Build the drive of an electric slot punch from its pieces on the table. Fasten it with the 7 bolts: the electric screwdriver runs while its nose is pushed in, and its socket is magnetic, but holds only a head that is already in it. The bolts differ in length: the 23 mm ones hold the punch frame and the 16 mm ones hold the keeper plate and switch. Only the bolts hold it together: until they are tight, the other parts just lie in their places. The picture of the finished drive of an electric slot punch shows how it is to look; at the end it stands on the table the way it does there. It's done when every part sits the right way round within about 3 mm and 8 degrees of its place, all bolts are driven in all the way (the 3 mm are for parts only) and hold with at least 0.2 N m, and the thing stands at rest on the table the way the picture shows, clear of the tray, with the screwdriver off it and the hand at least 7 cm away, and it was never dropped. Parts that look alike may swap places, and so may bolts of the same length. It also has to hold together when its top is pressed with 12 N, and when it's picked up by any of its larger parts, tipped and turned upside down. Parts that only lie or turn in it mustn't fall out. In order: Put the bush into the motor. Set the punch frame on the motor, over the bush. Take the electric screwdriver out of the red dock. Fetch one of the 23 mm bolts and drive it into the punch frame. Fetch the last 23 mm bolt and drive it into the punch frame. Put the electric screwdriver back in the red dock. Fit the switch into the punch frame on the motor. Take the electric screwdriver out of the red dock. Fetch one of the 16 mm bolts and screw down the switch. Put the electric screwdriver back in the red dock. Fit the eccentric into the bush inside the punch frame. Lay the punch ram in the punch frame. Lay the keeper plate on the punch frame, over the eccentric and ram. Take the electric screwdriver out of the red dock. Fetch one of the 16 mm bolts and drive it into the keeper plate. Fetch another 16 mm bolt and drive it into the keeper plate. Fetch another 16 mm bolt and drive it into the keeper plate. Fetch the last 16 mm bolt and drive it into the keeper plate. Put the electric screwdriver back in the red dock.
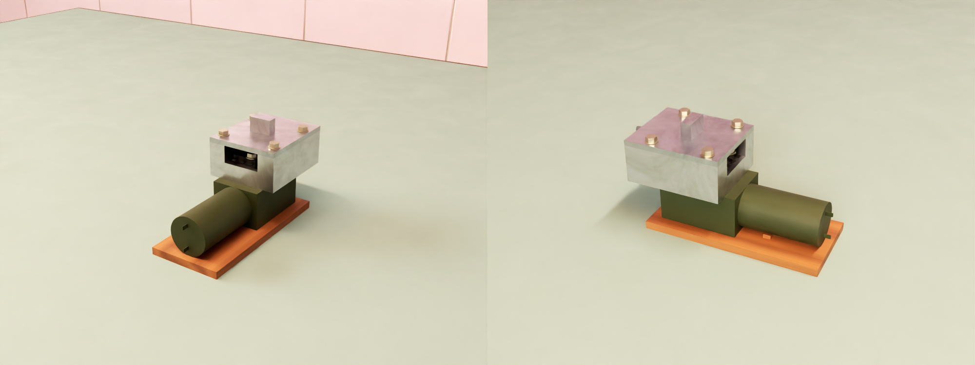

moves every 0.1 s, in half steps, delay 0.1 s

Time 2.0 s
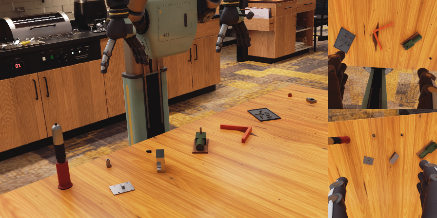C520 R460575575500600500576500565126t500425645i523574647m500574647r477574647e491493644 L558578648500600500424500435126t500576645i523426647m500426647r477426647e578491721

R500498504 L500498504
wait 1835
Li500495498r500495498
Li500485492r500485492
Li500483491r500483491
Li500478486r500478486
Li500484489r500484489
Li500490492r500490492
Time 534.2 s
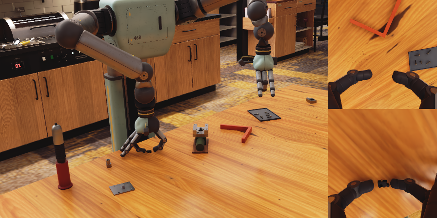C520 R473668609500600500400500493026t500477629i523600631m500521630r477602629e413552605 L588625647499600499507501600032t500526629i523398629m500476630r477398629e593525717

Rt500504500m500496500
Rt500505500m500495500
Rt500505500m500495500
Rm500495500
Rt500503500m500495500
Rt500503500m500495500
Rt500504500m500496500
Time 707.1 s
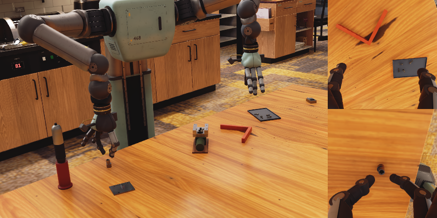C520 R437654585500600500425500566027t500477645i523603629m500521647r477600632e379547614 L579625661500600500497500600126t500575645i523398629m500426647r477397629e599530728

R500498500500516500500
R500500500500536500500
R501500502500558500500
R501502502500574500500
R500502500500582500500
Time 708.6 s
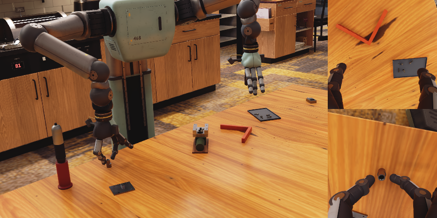C520 R438660584500600501559499581027t500477645i523603629m500521647r477600632e380554613 L579625661500600500497500600126t500575645i523398629m500426647r477397629e599530728

hold
R501500502t500502500m500499500r500503497
Rt500506500m500495500
hold
R499498503t500506500m500495500
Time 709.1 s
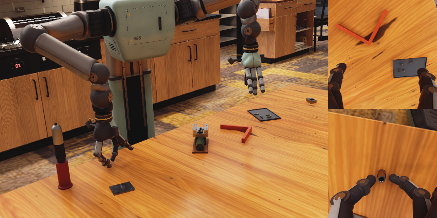C520 R438661584500600501559499581021t500480645i523603629m500519647r477599632e380555613 L579625661500600500497500600126t500575645i523398629m500426647r477397629e599530728

Rt500506500m500495500
Rt500506500m500495500
Rm500495500
Rt500504498i500499501m500494497r500503497
Rt500508496i500495504m500487494r500499500
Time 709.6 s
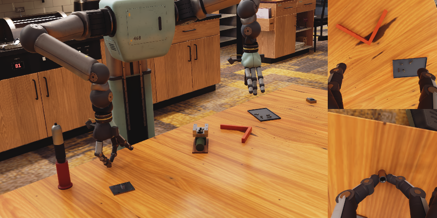C520 R438661584500600501559499581011t500486646i523603629m500514647r477599632e380555613 L579625661500600500497500600126t500575645i523398629m500426647r477397629e599530728

Rt500512494i500494505m500481491r500497503
Ri500494505m500482492r500495504
Rt500512495i500494505m500481492r500495503
Ri500494505r500495503
Ri500493505r500495503
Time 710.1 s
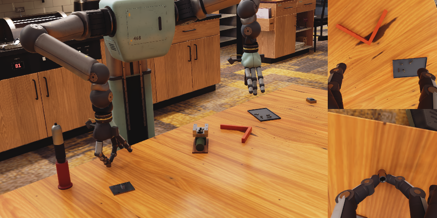C520 R438661584500600501559499581008t500487644i523595635m500512646r477592638e380555613 L579625661500600500497500600126t500575645i523398629m500426647r477397629e599530728

Ri500493504r500493504
Ri500493504r500493504
Rt500510496i500493504r500493504
Ri500493504r500495503
Rt500508497i500493503m500490496r500496502
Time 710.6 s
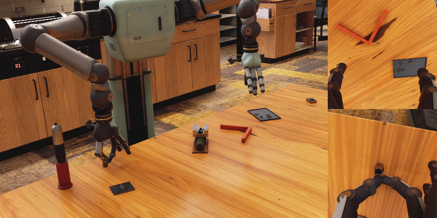C520 R438661584500600501559499581000t500492643i523585642m500504643r477583643e380555613 L579625661500600500497500600126t500575645i523398629m500426647r477397629e599530728

Rt500497502i500519486m500506503r500521485
Rm500505503r500520486
Ri500517488r500516488
Ri500507495m500502501r500507494
Ri500502499
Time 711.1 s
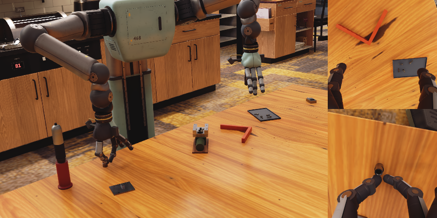C520 R438661584500600501559499581002t500489645i523601630m500509646r477600631e380555613 L579625661500600500497500600126t500575645i523398629m500426647r477397629e599530728

Ri500501500r500502499
Rt500499500
hold
Ri500501499
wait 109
Rt500499500m500502500
Rt500495500m500505500
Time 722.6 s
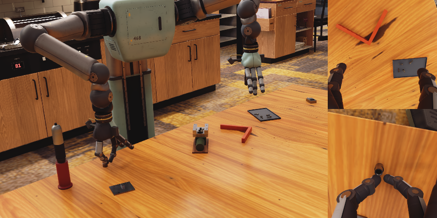C520 R438661584500600501559499581004t500488645i523601631m500510647r477603629e380555613 L579625661500600500497500600126t500575645i523398629m500426647r477397629e599530728

R501498502t500492500m500508500
Rt500490500m500510500
Rt500492500
hold
hold
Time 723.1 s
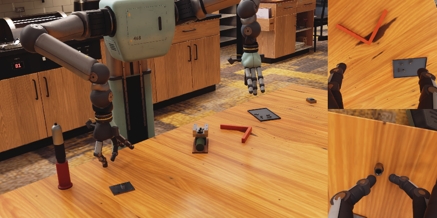C520 R438661584500600501559499581024t500479645i523601631m500520647r477603629e380555613 L579625661500600500497500600126t500575645i523398629m500426647r477397629e599530728

hold
R497498504
R491498504498498501500
R486498507498496501500
R484498508499494498500
R486500507
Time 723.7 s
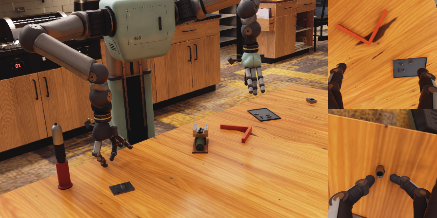C520 R436661585500600500558500582027t500477645i523601631m500521647r477603629e379555614 L579625661500600500497500600126t500575645i523398629m500426647r477397629e599530728

R490500507500498500500
R494500505
hold
hold
hold
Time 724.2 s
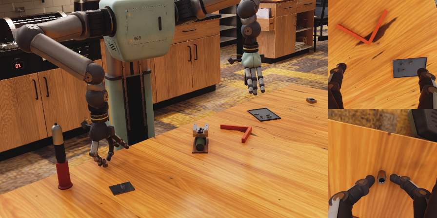C520 R434662586500600500556500583027t500477645i523601631m500521647r477603629e376555615 L579625661500600500497500600126t500575645i523398629m500426647r477397629e599530728

hold
hold
R499498503
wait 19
Rt500501500m500499500
Rt500504500m500496500
Rt500505500m500495500
Rt500505500m500495500
Rt500505500m500495500
Rt500505500m500495500
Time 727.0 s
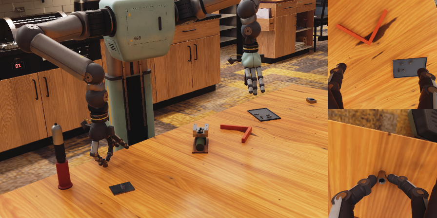C520 R434662586500600500556500583017t500482645i523601631m500516647r477603629e376555615 L579625661500600500497500600126t500575645i523398629m500426647r477397629e599530728

Rt500505500m500495500
Rt500505500m500496500
Rt500503498i500501499m500494497
Rt500507496i500498502m500486493r500496503
Rt500511494i500495504m500480490r500493506
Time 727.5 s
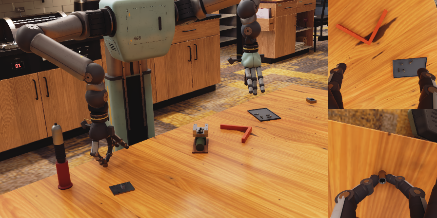C520 R434662586500600500556500583010t500485645i523601631m500513647r477602629e376555615 L579625661500600500497500600126t500575645i523398629m500426647r477397629e599530728

Ri500493506m500482492r500494505
Rt500512495i500493505r500494505
Ri500494505r500494505
Rt500511496i500494504r500493505
Ri500494504
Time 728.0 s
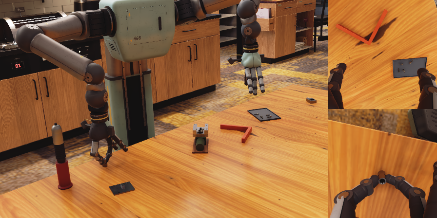C520 R434662586500600500556500583008t500486644i523592638m500512646r477593637e376555615 L579625661500600500497500600126t500575645i523398629m500426647r477397629e599530728

hold
Ri500496502r500497502
hold
Ri500497501
Ri500496502
Ri500495502
hold
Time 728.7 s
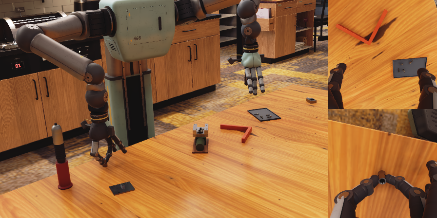C520 R434662586500600500556500583008t500486644i523583643m500512646r477587641e376555615 L579625661500600500497500600126t500575645i523398629m500426647r477397629e599530728

Ri500496502
hold
hold
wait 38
R499494503501498497500 L498500501498500501500t500497500m500503500
R498488501504496494500e495490503 L491500500497502504500t500493500m500507500
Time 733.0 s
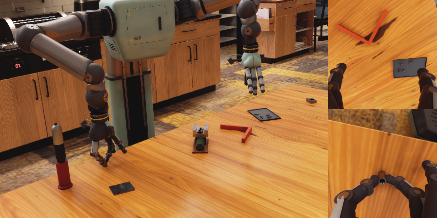C520 R434662586500600500556500583008t500486644i523578645m500512646r477587641e376555615 L579625661500600500497500600126t500575645i523398629m500426647r477397629e599530728

R501476502506494486500 L480498496494504510500t500491500m500509500
R507460505514488473500 L464498491487508520500t500490500m500510500
R517452516519484462500 L449502487483510528500t500490500m500510500
R535450530521482452500 L441502484480512532500t500492500m500510500
R551452542523480447500 L438502481477514536500t500494500m500510500
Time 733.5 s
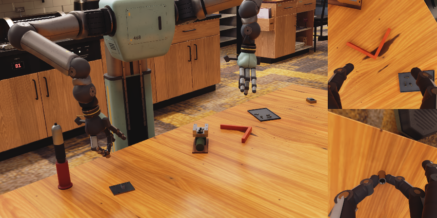C520 R437653588523596513544477587008t500486644i523578645m500512646r477587641e368553620 L569625657483598490502510599103t500562645i523398629m500441647r477397629e601533733

R563458552522480445500 L434504479475514536500t500494499m500511499
R572462556519480442500 L434504479473512535500t500494499m500511499e510538531
R576462556518482440500 L434502479471512536500t500493500m500511500
R575462559518484440500 L434502479470512535500t500492500m500511500
R574462560515486439500 L434502479470512535500t500491500m500511500
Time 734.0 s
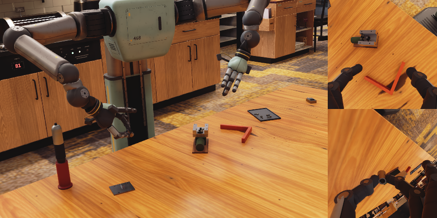C520 R457641602563568537507447585008t500486644i523578645m500512646r477587641e361557626 L551626651451582472507535593078t500553645i523398629m500457646r477397629e604544741

R574462562514488438500e504526498 L431504478470510535500t500491500m500511500
R576460561513492436500 L433506477470508535500t500491500m500511500e501548502
R572462556512494438500 L436506478469508533500t500491500m500512500
R563468552511496446500 L435506476467508532500t500491500m500505500
R552476544509498455500 L431508478467506532500t500490500m500505500
